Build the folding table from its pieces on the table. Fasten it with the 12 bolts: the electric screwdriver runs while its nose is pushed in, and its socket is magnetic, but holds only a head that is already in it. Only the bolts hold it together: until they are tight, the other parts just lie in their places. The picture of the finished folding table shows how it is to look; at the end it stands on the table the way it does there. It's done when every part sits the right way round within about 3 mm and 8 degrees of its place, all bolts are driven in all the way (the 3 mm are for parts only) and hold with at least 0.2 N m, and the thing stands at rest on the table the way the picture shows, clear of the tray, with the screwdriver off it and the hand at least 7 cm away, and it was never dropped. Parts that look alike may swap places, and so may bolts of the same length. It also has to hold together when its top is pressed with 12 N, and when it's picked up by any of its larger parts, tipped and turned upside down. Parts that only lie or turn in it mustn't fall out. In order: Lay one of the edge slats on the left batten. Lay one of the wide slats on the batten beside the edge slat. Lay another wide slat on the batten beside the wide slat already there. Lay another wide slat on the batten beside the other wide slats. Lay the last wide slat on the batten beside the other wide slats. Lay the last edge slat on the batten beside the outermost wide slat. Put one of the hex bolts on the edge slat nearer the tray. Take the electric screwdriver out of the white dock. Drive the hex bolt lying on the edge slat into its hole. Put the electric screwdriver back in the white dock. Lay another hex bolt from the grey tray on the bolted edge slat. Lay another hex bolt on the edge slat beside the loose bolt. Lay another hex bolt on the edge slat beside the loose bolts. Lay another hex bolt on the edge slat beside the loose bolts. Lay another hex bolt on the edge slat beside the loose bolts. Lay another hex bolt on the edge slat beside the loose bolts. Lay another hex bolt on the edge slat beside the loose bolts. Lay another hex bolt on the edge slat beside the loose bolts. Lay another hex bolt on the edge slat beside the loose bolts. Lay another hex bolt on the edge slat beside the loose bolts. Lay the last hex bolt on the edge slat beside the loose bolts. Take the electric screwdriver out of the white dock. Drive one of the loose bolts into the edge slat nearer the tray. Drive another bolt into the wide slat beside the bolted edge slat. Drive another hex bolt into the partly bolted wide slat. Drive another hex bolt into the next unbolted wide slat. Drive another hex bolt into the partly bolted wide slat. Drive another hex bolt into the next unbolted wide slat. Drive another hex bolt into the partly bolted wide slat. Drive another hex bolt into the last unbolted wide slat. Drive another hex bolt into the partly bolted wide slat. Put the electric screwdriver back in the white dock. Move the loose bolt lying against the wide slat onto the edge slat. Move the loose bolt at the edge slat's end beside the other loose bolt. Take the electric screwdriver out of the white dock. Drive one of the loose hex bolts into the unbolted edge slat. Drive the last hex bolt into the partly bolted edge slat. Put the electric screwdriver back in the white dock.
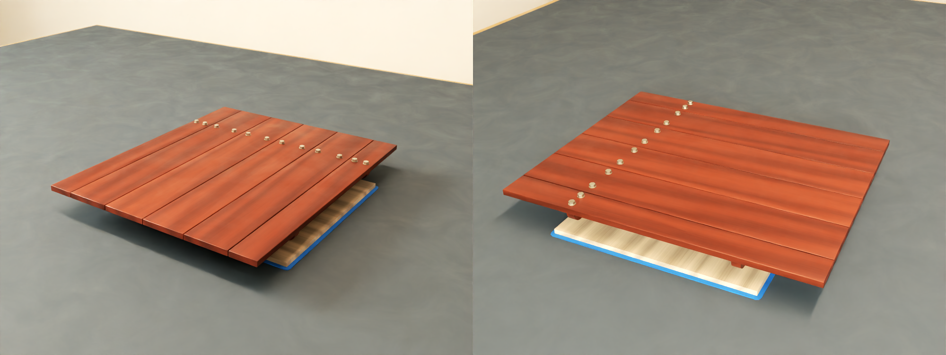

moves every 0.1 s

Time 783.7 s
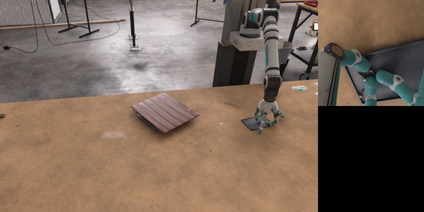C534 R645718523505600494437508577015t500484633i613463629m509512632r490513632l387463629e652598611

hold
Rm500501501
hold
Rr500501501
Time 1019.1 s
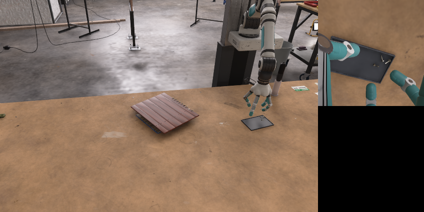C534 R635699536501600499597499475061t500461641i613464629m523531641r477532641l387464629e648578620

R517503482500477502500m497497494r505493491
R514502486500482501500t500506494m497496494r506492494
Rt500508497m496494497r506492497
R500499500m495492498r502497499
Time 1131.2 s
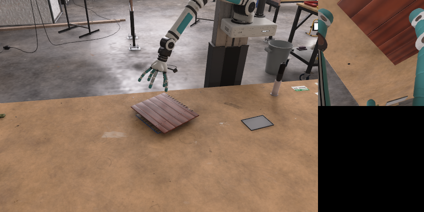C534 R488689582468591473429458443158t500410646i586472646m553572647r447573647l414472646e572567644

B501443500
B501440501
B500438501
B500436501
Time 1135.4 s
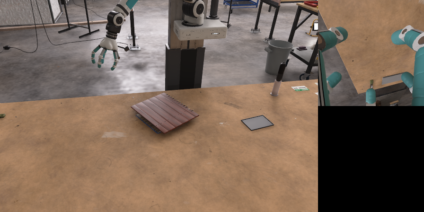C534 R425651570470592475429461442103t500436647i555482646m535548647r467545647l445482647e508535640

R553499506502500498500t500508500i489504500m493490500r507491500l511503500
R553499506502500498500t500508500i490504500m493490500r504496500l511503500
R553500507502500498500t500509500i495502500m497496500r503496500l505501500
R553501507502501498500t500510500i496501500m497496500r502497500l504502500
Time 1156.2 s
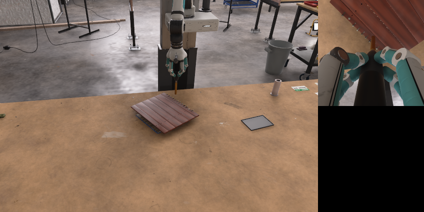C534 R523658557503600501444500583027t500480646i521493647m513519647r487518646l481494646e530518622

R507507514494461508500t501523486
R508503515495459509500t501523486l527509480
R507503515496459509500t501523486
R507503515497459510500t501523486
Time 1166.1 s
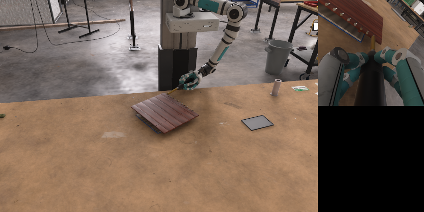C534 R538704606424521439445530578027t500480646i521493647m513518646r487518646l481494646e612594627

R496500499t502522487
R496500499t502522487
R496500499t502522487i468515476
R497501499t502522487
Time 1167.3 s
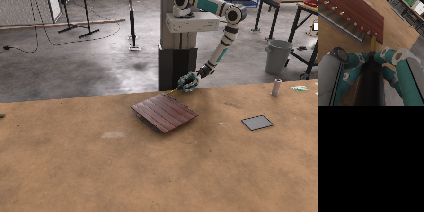C534 R536706605424521439445530578027t500480646i520493647m513518646r487518646l480493646e609596625

R496499498t502521487
Rt502522487
R497498500t502522487
R499497502t502521488r522476478
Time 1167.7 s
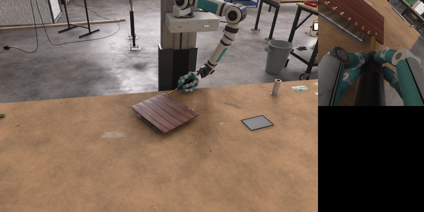C534 R536705605424521439445530578027t500480646i520493647m513518646r487518646l480493646e609596624

R501496504t502521487
R503495504t502521487l525509483
R506496505t502522487
R509496507t502522487
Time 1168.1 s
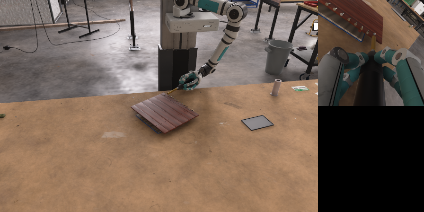C534 R538704607424521439445530578027t500480646i521493647m513518646r487518646l480493646e612595627

R512497509500501500500t502521487
R515497510t502521487
R511498508t502521487
R504498504t502521487
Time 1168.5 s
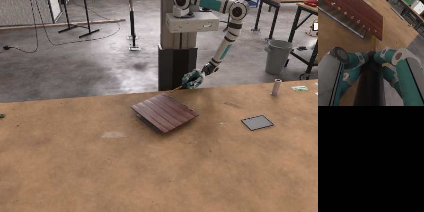C534 R544704610423521439446530578027t500480646i521493647m513518646r487518646l480493646e616593635

Rt502521487
Rt502521487
Rt502521487r522477477
Rt502521488
Rt502521488
Rt502521488
Rt502521488
Rt502521488r522477478
Rt502521488m484467473
Rt502521487
Rt502521487
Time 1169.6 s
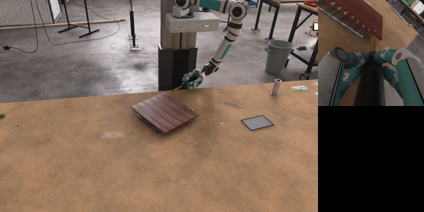C534 R544704610423521439446530579027t500480646i521493647m513518646r487518646l480494646e616593635

Rt502521488
Rt502521488
Rt502521488
Rt502521488
Rt502521488
Rt502521488
Rt502521487
Rt502521487
Rt502521488
Rt502521488
Rt502521488
Rt502521488
Rt502521488
Rt502521487
Rt502521487
Rt502521488
Rt502521488
Rt502521488
Rt502521487
Rt502521487
Rt502521488
Rt502521488
Rt502521488
Rt502521487
Rt502521487
Rt502521487
Rt502521488
Rt502521488
Rt502521488
Rt502521487
Rt502521487
Rt502521488
Rt502521488
Rt502521488
Rt502521487
Rt502521487
R500497501t502521488
R501491500t502521488
R503483500500499500500t502521488
R505474499t502521488
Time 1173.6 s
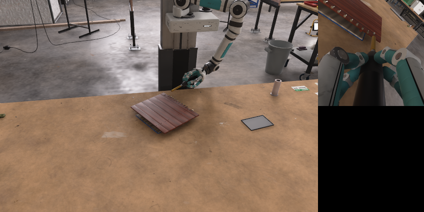C534 R544700610424521439446530578027t500480646i521493647m513518646r487518646l480494646e617589635

R508475499500499500500t502521487
R512498500t502521487
R511519500500499500500t502521488
R502523497t502521488
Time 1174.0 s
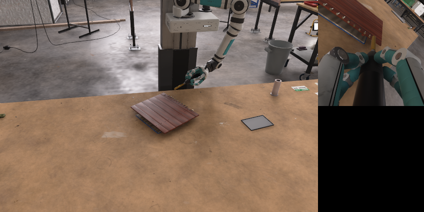C534 R549699610424521438445530578027t500480646i521493647m513518646r487518646l480494646e618587638

R494516494t502521488
R490508493t502521488
R492503495t502521487
R495500498t502521487
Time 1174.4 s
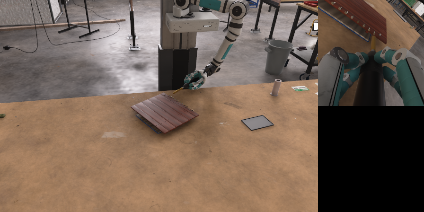C534 R546704607424521438445530578027t500480646i521493647m513518646r487518646l480494646e616592633

Rt502521488
Rt502521488
Rt502521488
Rt502521488
Rt502521488
Rt502521488l525508483
Rt502521488
Rt502521488
Rt502521488
Rt502521488
Rt502521488
Rt502521488
Rt502521488
Rt502521488
Rt502521488
Rt502521488
Rt502521488m484467474
Rt502521488
Rt502521488
Rt502521488r522477479
Rt502521488
Rt502521488
Rt502521488
Rt502521488
R499499500t502521488
R497499499t502521488
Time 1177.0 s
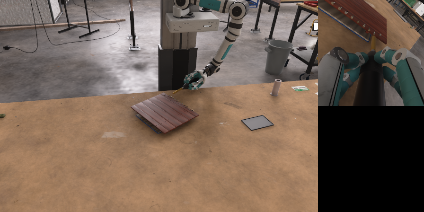C534 R546704607425521438444530578027t500480646i521493647m513518646r487518646l480494646e615592633

R495499498t502521488
R493500497t502521488
R492500495t502521488
R491500495t502521488
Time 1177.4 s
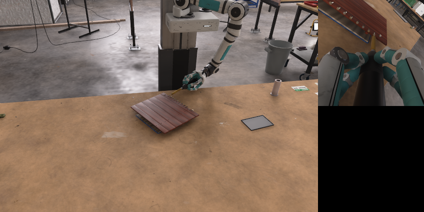C534 R544704605425521438444530578027t500480646i521493647m513518646r487518646l480494646e613593630

R492500495t502521488
R493500496t502521488
R495499497t502521488
R496499498t502521488
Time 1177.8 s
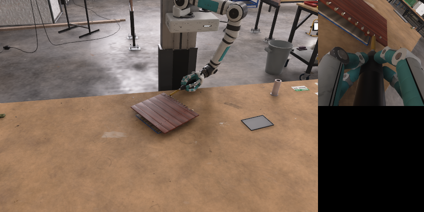C534 R541704603425521438445530578027t500480646i521493647m513518646r487518646l480494646e611593626

R496499498t502521488
R496499498t502521488
R497500499t502521488
Rt502521488
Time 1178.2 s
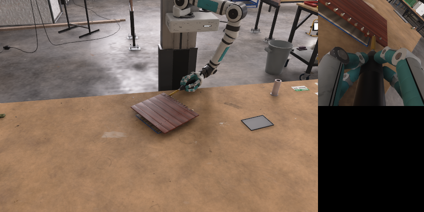C534 R540704602425521438444530578027t500480646i521493647m513518646r487518646l480494646e610594625

R497501499t502521488
R497502499t502521488
R497502499t502521488
R496501499t502521488
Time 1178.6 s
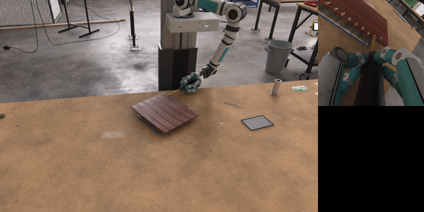C534 R540705602424521438444530577027t500480646i521493647m513518646r487518646l480494646e610595624

R495501498t502521488r521477479
Rt502521488
R495500498t502521488
R495500497t502521488
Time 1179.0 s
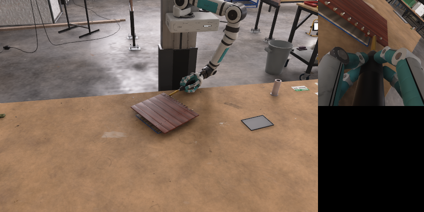C534 R540705602424520438444530577027t500480646i521493647m514518646r488518646l480494646e609595624

R494500497t502521488
Rt503521488
R496500499t503521488
R498499500t500525484i466511475m480473477r519473477l531510477
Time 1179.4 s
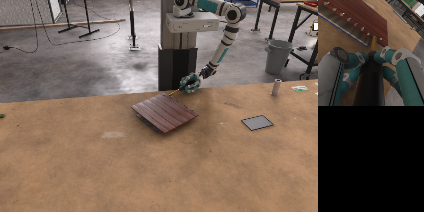C534 R539705601424520438444530577027t500480646i521493647m514518646r488518646l480494646e608595623

R501498502
R502497503m480472477
R503496504t500524485m482471477
R506495507i467510476r522475477l531512477
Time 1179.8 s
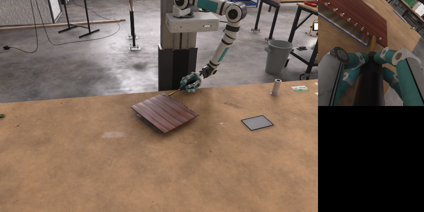C534 R540704602424521438444530578027t500480646i520494646m511519646r486517646l480493646e610594625

R510495509m483470477
R513496511
R513497511m483470477
R508498507l530512477
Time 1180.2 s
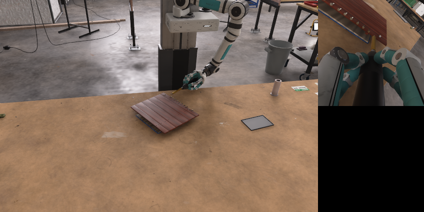C534 R545703606425521438444530577027t500480646i520493646m512519646r486517646l480493646e615592632

Rr522475477
Rm483470477
hold
R499499501
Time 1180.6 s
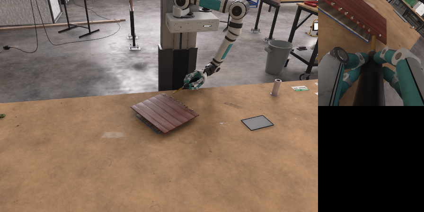C534 R546703607425521438444530578027t500480646i520493647m513519646r487518646l480494646e616591633

hold
hold
hold
Rm483470477
Rr522475477
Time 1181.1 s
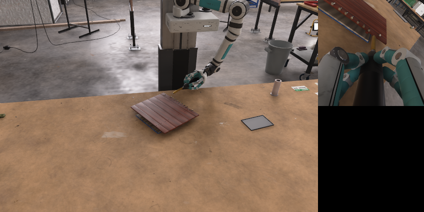C534 R546703607425521438444530578027t500480646i520493647m513519646r487518646l480494646e616592633

hold
hold
hold
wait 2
Rm483470476
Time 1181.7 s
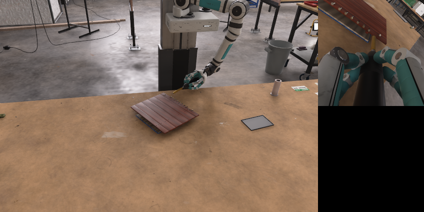C534 R546703607425521438444530578027t500480646i520493647m513519646r487518646l480494646e616592633

hold
hold
hold
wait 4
R499495497501500498500i467512476
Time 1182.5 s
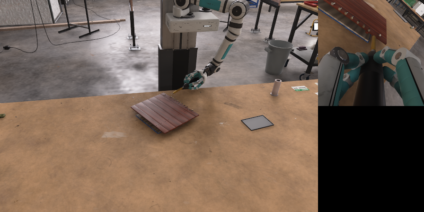C534 R546703607425521438444530578027t500480646i520493647m513518646r487518646l480494646e616592633

R499489493504500495500
R499481486507500491500t499524485
R499474480509500488500t499524485
R499469476511500486500t499524485m483469476
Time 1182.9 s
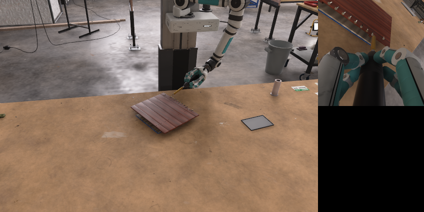C534 R546697601428535440448529580027t500480646i520493647m513518646r487518646l480494646e610575625

R499467475512500486500t499524485
R499467475511501485500t499524485l530510477
R498467474510501484500t499524485
R497467473507504482500t499524485
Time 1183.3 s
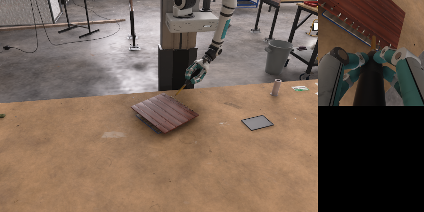C534 R547684590438560449455526585027t500480646i520493647m514518646r488518646l480494646e589545617

R496468473504508480500t499524485r521474477
R497470475500515477500t499524485i467513476
R497473477496522474500t499524485l530510478
R497479480492528475500t499524485
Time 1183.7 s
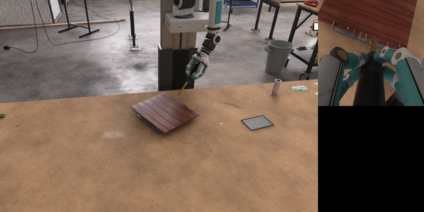C534 R546673580453579461484536592027t500480646i520493647m514518646r488518646l480494646e567523622

R496486483489532477500t499524485i467513475
R497492487487535479500t499524485
R497494490487536481500t499524485
R496496492487536482500t499524485
